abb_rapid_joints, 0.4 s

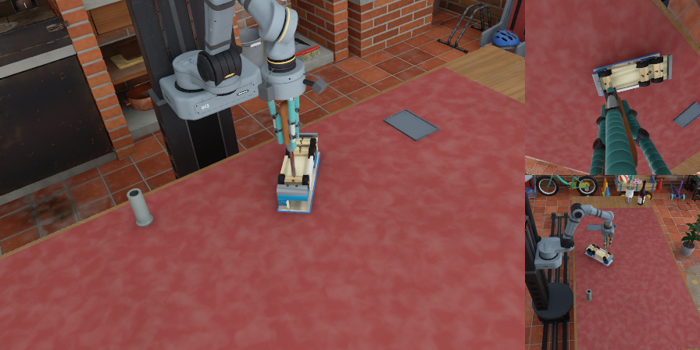R joints -11 4 13 103 -22 76 86, 537 63 203, 1 -1 -100, -98 17 -1, 32. Torso joints 676. Base. Camera 1430 -386 906, -72 29 -63, 46 88 -13
MoveAbsJ [-10.5,3.9,12.7,102.6,-22.0,75.9,85.7], vmax, fine, tool0;
g_MoveTo 31.6;
Set_torso [676.3];
Set_base [0.0,0.0,0.0];

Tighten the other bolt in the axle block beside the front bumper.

MoveAbsJ [-10.4,4.0,13.3,102.7,-21.5,75.3,85.6], vmax, fine, tool0;
g_MoveTo 0.0;
